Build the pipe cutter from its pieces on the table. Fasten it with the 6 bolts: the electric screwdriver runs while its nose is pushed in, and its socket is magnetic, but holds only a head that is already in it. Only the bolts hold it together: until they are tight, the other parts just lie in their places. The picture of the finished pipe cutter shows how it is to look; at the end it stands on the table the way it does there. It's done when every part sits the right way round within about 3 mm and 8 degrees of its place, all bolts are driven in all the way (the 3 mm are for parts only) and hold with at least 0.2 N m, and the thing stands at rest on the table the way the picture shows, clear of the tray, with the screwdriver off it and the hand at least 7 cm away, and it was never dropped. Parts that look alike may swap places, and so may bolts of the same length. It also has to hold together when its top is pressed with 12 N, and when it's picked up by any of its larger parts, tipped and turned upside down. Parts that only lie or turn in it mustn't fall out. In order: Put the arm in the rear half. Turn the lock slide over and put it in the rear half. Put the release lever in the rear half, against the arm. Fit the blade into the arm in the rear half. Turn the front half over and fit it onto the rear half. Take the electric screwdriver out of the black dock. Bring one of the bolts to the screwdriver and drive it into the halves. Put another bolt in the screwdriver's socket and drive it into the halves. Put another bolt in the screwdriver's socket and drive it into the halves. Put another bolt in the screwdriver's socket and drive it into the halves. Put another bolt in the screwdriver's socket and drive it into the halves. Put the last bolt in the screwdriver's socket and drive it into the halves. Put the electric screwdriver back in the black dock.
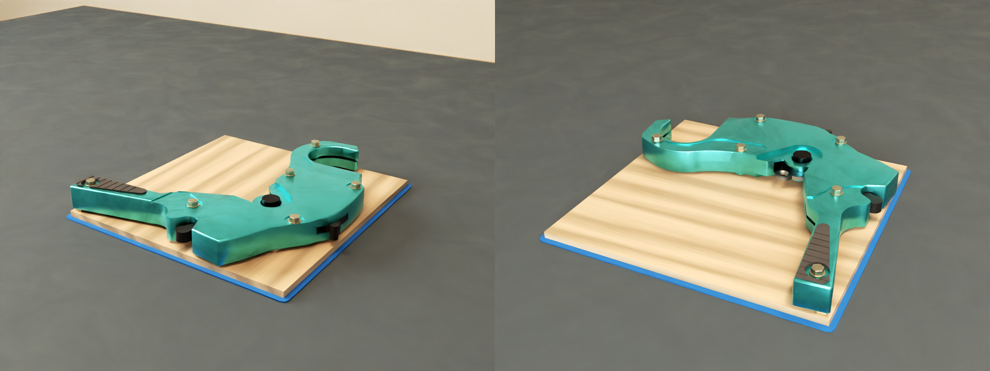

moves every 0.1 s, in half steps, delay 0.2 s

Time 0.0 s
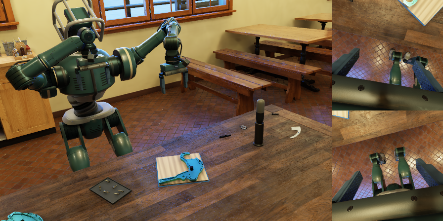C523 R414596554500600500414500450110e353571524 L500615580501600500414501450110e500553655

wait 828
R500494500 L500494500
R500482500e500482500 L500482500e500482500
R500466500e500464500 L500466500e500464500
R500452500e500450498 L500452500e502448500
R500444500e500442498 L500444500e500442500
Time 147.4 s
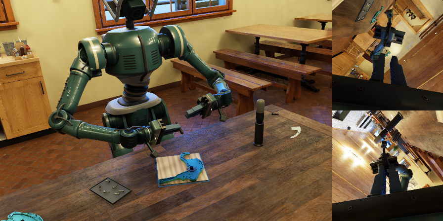C523 R503639523586520546460583539008e384618519 L517627539423521439516415450013e560622645

R511540473482504554500 L587470516522470461500
R513540470483506556500 L591474519522468461500
R512540468482508554500 L591480519520470463500
R510540467480508555500 L589484519520470463500
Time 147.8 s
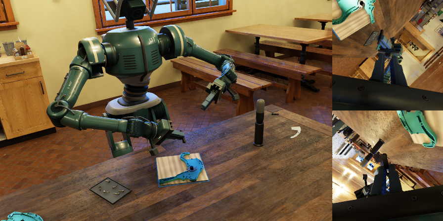C523 R505646518575553540434569532008e392603508 L533622542445547431506420441013e572601654

R508544467480508555500 L583488520520472465500
R508544467480510553500 L577492521520474467500
R506544467478512553500e592456491 L575494519518474468500
R504542469476512551500 L570496516517474470500
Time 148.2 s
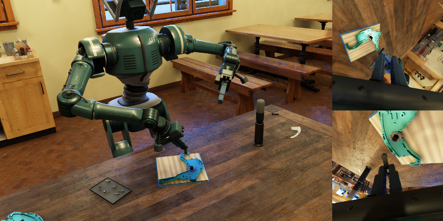C523 R507655511550583526414543528008e408591502 L551619546475568431500429430013e575588659

R504544469476510551500 L570494516518474470500
R504544467478510551500 L570494516518476470500
R503546471481510545500 L573494517517476470500
R502552480484508534500 L573496521517476470500
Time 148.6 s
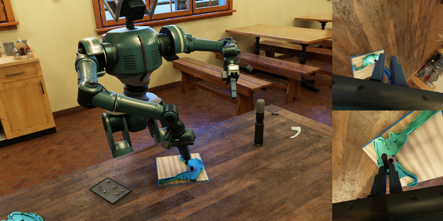C523 R509666503512599505405510531008e429586504 L568618550507580440499440420013e576586657

R499550490490504519500 L561496519515480474500
R498538496 L544496513512484480500
R498522498 L525498507507490487500
hold
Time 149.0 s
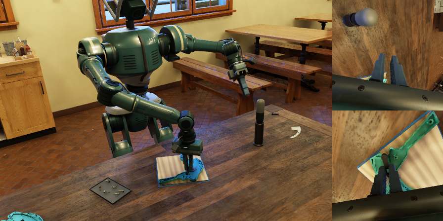C523 R508675501500600499406500533008e440590510 L579617554528582450501448415013e577587654

R500502502 L502500502
hold
hold
hold
hold
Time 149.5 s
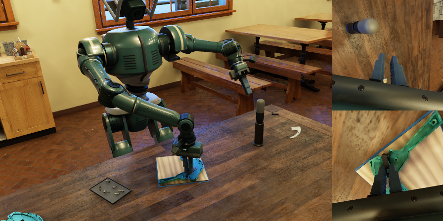C523 R508675501500600499406501533008e440590510 L580617554529582451501448415013e577587654

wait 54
R500502500
R500508498
R498516498498502500500
R498516498
R500512500
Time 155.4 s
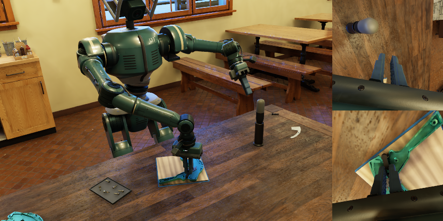C523 R508677501500600499406501533008e440591511 L580617554529582451501448415013e577587654

R500508500
R500504500
hold
hold
